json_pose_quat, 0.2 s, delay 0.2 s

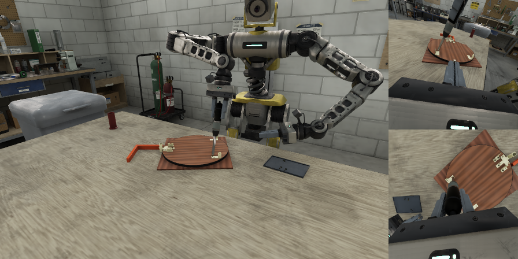R 468 -32 185, 31 -1 -95, 0 -100 1, 31. L 392 132 99, 31 -94 -16, -95 -31 0, 2. Base. Camera 1280 328 481, -80 -47 -37, -49 87 -4
{"right": {"position": [0.468, -0.032, 0.185], "rotation": [0.005, 0.988, 0.003, 0.156], "gripper": 0.031}, "left": {"position": [0.392, 0.132, 0.099], "rotation": [0.383, 0.616, -0.446, 0.525], "gripper": 0.002}, "base": [0.000, 0.000, 0.000]}

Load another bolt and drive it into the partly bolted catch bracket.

{"right": {"position": [0.474, -0.032, 0.186], "rotation": [0.004, 0.992, 0.003, 0.123], "gripper": 0.021}, "left": {"gripper": 0.000}}
